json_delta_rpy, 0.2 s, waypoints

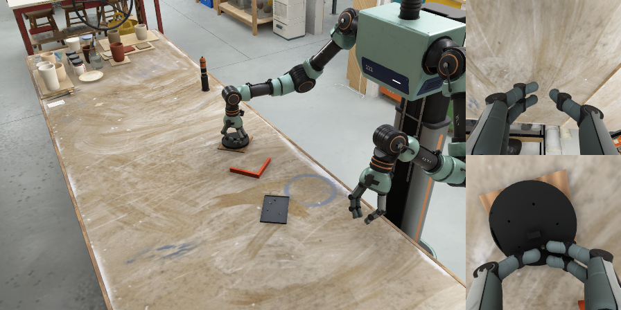R 508 -460 27, 0 0 -100, -53 85 0, 8, tips 0 -13 129, 12 12 131, -12 11 130. L 500 359 226, 36 10 -93, -18 98 4, 17, tips 0 18 146, 12 -16 146, -12 -16 146. Base. Camera 1213 1050 1108, -34 -75 -57, -89 45 -6

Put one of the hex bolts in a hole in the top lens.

{"right": {"position": {"x": 10.8, "y": 5.7, "z": 4.9}, "rotation": {"roll": -1.7, "pitch": -1.1, "yaw": -2.2}, "thumb": {"thumb_x": 0.0, "thumb_y": 0.0, "thumb_z": 0.1}, "index": {"index_x": 0.0, "index_y": 0.3, "index_z": 0.2}, "middle": {"middle_x": 0.0, "middle_y": 0.1, "middle_z": -0.1}}, "left": {"position": {"x": 0.0, "y": 0.4, "z": -0.2}, "rotation": {"roll": -0.1, "pitch": 0.3, "yaw": -0.2}, "grip": 0.14, "thumb": {"thumb_x": 0.0, "thumb_y": -0.3, "thumb_z": -0.1}, "index": {"index_x": 0.0, "index_y": 0.7, "index_z": -0.1}, "middle": {"middle_x": 0.0, "middle_y": -0.1, "middle_z": 0.0}}, "base": {"forward": 0.0, "left": -0.8, "turn_left": 0.0}}
